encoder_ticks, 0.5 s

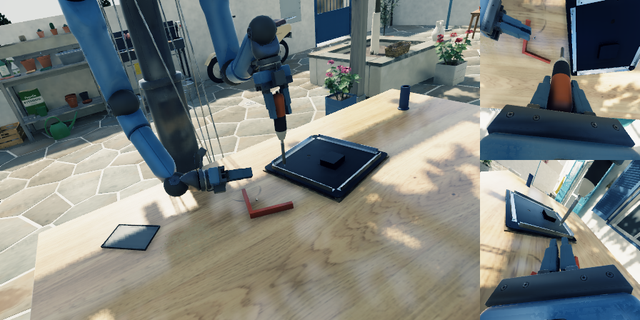R joints -11 7 47 104 -63 9, 461 60 847, 30 95 -9, 71 -16 68, 9. L joints -6 9 117 0 -112 1, 502 174 1024, 24 -2 -97, 9 100 0, 38. Torso joints 776. Base. Camera 1183 -272 1342, -80 35 -49, 47 87 -16
1919,2132,2578,3230,1327,2147,9,1981,2145,3380,2043,777,2054,38,776,0,0,2048

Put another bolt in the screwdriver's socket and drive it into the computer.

1901,2178,2628,2958,1240,1886,10,2161,2125,3371,2042,809,2051,29,776,0,0,2048
